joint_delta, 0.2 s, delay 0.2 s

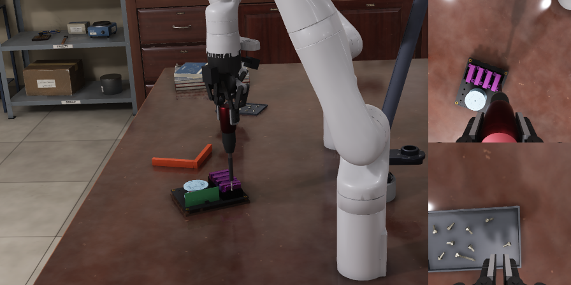R joints -34 43 21 96 -20 45 132, 396 -691 820, -1 0 -100, 93 -38 -1, 8. L joints 15 23 -44 100 17 64 -109, 335 35 993, 0 -1 -100, -71 70 -1, 38. Camera 175 1571 1524, 12 -92 -36, -99 -10 -7

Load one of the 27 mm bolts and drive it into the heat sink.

R500500500500500500500501 L498501501502499496503490
